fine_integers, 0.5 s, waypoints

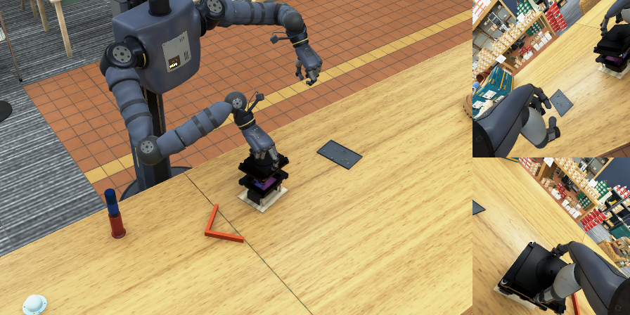R 577 -75 172, 1 2 -100, 100 -2 1, 84, tips 15 -2 125, 24 97 126, 6 97 125, -10 43 56, -22 42 51. L 497 271 263, 0 0 -100, -97 25 0, 8, tips 17 -30 106, 18 -64 108, 6 -43 74, -10 -40 66, -21 -39 60. Base. Camera 1391 -1172 1415, -48 56 -67, 76 64 -1
57660,-7475,17167,-22383,-21941,-250,8356,1537,-165,12549,2372,9661,12581,600,9721,12548,-1038,4272,5568,-2218,4172,5062,49739,27103,26286,19237,-24805,-19,823,1743,-3027,10614,1781,-6376,10757,636,-4324,7391,-993,-4000,6582,-2102,-3876,5992,0,0,0

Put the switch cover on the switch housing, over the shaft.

57659,-7386,16750,-22400,-21936,-263,6895,1716,4379,12254,2230,7110,12679,626,7514,12338,-1049,4285,5535,-2160,4187,5131,49682,27125,26314,19240,-24809,-11,807,1709,-3089,10611,1778,-6361,10747,632,-4316,7403,-997,-3995,6570,-2080,-3871,5997,1,0,-2
